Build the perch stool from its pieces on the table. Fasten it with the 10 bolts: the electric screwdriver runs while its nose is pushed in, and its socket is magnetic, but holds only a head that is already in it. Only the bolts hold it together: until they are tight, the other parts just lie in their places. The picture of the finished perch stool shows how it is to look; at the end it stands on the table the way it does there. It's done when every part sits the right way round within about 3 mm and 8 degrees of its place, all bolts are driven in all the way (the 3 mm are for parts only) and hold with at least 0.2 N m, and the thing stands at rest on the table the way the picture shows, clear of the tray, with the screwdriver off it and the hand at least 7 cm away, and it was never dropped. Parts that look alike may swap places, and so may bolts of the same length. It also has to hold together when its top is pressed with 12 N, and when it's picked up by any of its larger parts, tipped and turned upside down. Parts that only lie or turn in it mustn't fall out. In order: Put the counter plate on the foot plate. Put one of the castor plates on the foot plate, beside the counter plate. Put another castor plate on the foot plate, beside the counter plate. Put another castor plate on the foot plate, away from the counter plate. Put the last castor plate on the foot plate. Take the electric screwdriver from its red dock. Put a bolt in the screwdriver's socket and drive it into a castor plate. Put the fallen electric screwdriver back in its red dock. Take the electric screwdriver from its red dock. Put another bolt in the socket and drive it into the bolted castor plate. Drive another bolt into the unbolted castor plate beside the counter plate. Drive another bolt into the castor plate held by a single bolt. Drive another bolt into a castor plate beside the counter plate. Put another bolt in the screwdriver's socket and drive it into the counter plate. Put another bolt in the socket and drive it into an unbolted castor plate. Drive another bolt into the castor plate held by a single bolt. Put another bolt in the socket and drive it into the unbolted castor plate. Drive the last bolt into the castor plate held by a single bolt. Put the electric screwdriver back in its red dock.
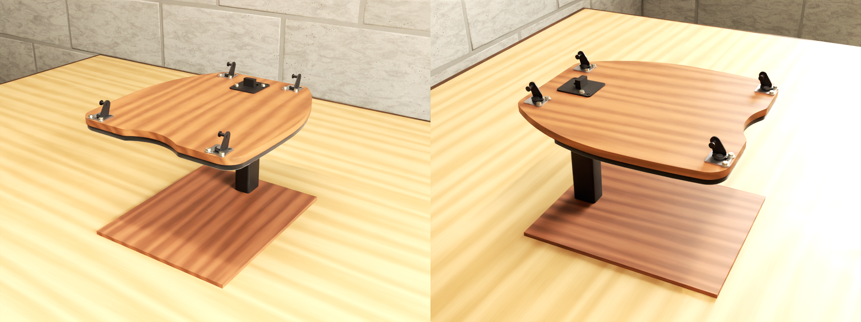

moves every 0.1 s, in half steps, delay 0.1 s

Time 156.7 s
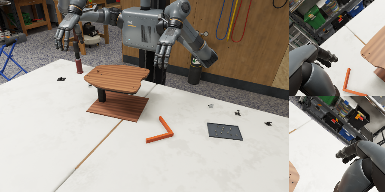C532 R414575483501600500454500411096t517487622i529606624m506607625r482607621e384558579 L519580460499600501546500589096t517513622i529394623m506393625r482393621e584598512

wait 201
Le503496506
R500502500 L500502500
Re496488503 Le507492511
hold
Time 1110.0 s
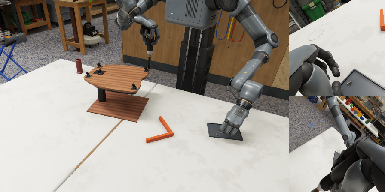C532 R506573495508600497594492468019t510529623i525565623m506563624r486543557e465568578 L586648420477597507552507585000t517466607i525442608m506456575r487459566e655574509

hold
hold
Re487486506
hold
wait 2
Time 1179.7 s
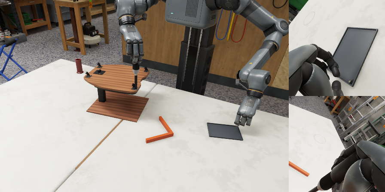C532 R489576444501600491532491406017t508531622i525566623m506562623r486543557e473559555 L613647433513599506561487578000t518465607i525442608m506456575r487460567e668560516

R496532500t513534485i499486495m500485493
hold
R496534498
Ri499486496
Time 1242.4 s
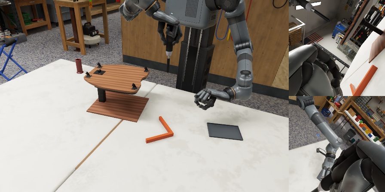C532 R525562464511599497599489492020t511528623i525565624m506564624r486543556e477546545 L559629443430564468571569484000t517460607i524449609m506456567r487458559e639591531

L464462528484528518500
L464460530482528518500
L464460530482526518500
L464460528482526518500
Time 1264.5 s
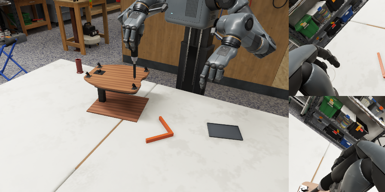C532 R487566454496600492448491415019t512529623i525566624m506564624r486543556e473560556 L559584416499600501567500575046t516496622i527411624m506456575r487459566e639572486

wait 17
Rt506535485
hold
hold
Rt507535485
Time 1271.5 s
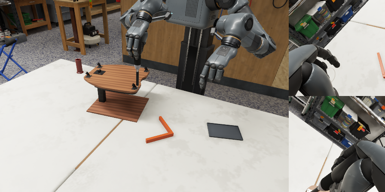C532 R490573448496600493448492415019t512529623i525566624m506564624r486543556e476560554 L559584416499600501567500575046t516496622i527411624m506456575r487459566e639572486

R500502502
hold
R500500500
R500502500
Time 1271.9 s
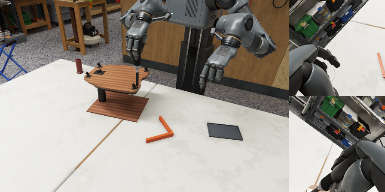C532 R490573448496600493448491415019t512529623i525566624m506564624r486543556e476561554 L559584416499600501567500575046t516496622i527411624m506456575r487459566e639572486

R500498502
R500498500
hold
hold
hold
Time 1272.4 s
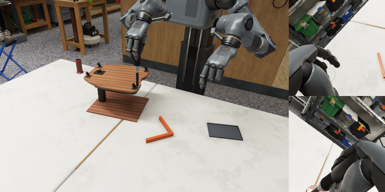C532 R490574448496600493448492415019t512529623i525566624m506564624r486543556e476561554 L559584416499600501567500575046t516496622i527411624m506456575r487459566e639572486

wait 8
R502500502
R504500502
R504500500
R504500500
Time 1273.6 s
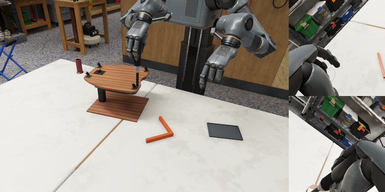C532 R491574448496600493448492415019t512529623i525566624m506564624r486543556e477561554 L559584416499600501567500575046t516496622i527411624m506456575r487459566e639572486

R504500502
R504500502
R502500500
R500500500
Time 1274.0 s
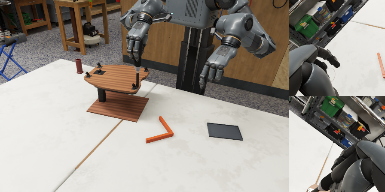C532 R491575449495600493448491415019t512529623i525566624m506564624r486543556e477561554 L559584416499600501567500575046t516496622i527411624m506456575r487459566e639572486

R498502500
R496502500
R498504502
hold
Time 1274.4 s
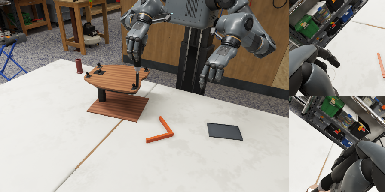C532 R491575449496600493448491415019t511529623i525566623m506564624r486543556e477561554 L559583416499600501567500575046t516496622i527411624m506456575r487459566e639572486

hold
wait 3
Re545540496
hold
hold
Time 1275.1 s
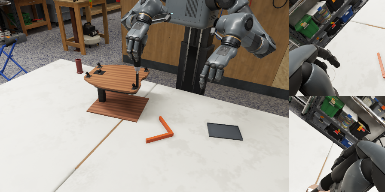C532 R491575449496600493448492415019t511529623i525566623m506564624r486543556e482566554 L559584416499600501567500575046t516496622i527411624m506456575r487459566e639573486

hold
hold
hold
R500510500
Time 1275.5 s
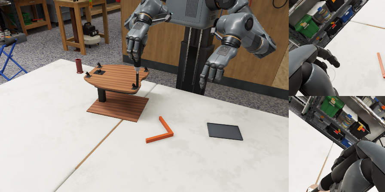C532 R491575449496600492448491415019t511529623i525566623m506564624r486543556e482566554 L559583416499600501567500575046t516496622i527411624m506456575r487459566e639573486

R500516500
R498518500
R498520500
R498524500
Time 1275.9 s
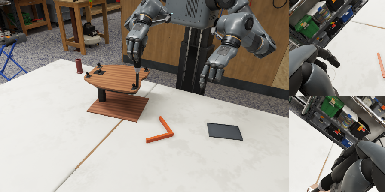C532 R491576449495600492449491415019t511529623i525565623m506564624r486543556e482567554 L559583416499600501567500575046t516496622i527411624m506456575r487459566e639573486

R498526498502500498500
R496530498t510536484i499487496m500484493
R496532498
hold
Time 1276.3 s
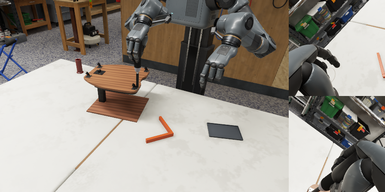C532 R491576449495600491449490415019t511529623i525565623m506564624r486543556e482567554 L559583417499600500567500575046t516496622i527411624m506456575r487459566e639573486

R496534498
hold
hold
hold
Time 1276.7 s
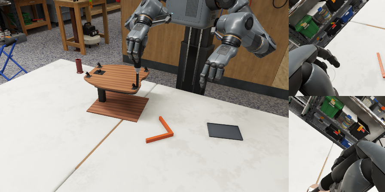C532 R491576449495600491449490415019t512529623i525566623m506564624r486543556e482567554 L559583417499600500567500575046t516496622i527411624m506456575r487459566e639573486

R496534498
hold
R496536498
R496534498504500499500
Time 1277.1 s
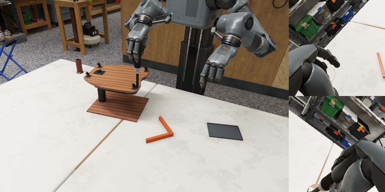C532 R491576449495600491449490415019t512529623i525566623m506564624r486543556e482567555 L559583417499600500567500575046t516496622i527411624m506456575r487459566e639573486

R494534497
hold
R494536497504502500500
hold
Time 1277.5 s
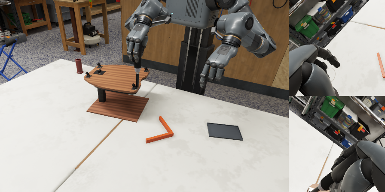C532 R491576449495600492449490415019t512529623i525566624m506564624r486543556e483567554 L559583417499600500567500575046t516496622i527411624m506456575r487459566e639573486

hold
hold
hold
hold
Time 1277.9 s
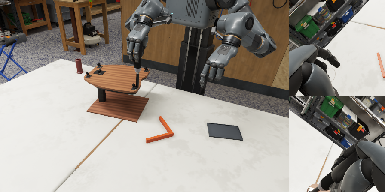C532 R491577449494599492449490415019t512529623i525566624m506564624r486543556e483567554 L559583417499600500567500575046t516496622i527411624m506456575r487459566e639573486

hold
R494536497
hold
hold
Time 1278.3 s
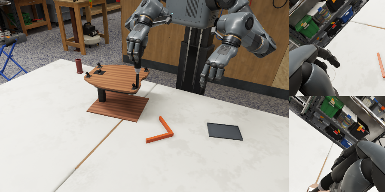C532 R491577449494599492449490415019t512529623i525566624m506564624r486543556e483567554 L559583417499600500567500575046t516496622i527411624m506456575r487459566e639573486

hold
hold
hold
R494536497
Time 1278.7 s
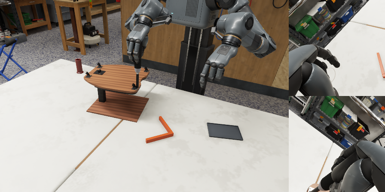C532 R491577449494600492449490415019t512529623i525566624m506564624r486543556e483567554 L559583417499600500567500575046t516496622i527411624m506456575r487459566e639573486

hold
hold
hold
hold
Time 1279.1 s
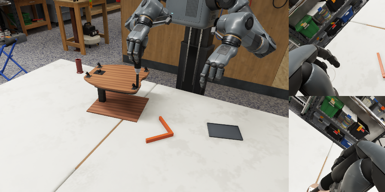C532 R491577449494600492449490415019t512529623i525566624m506564624r486543556e483567554 L559583417499600500567500575046t516496622i527411624m506456575r487459566e639573486

hold
R494536499
Rt512535485m500482492
hold
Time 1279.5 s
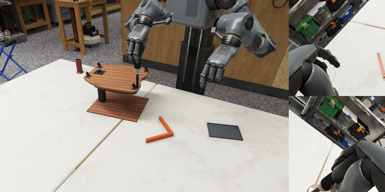C532 R491577449494599491449490415019t510529623i525566624m506565624r486543556e483567554 L559583417499600500567500575046t516496622i527411624m506456575r487459566e639573486

hold
hold
hold
hold
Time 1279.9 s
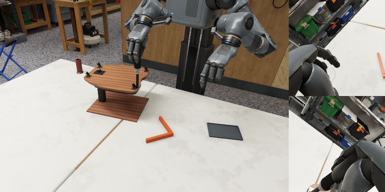C532 R491577449494599491449490415019t510529623i525566624m506565624r486543556e483567554 L559583417499600500567500575046t516496622i527411624m506456575r487459566e639573486

hold
hold
hold
hold
